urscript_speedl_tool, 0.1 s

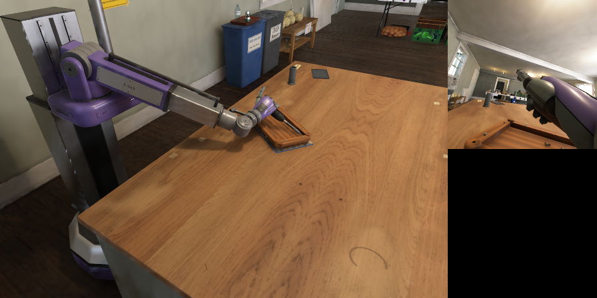R 181 605 1202, 31 47 83, 62 -76 20, 0, tips 65 95 79, 22 36 73, 5 35 75, -11 33 75, -28 44 78. Base. Camera 698, -1 58 82, 100 2 0

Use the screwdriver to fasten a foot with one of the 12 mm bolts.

speedl(in_tool([-0.021, 0.027, 0.023, -0.07, -0.18, 0.09]), a=5)
rq_move(255)
set_thumb([0.000, 0.000, 0.000])
set_index([0.000, 0.000, 0.000])
set_middle([0.000, 0.000, 0.000])
set_ring([0.000, 0.000, 0.000])
set_little([0.000, 0.000, 0.000])
set_base([0.000, 0.000, 0.00])
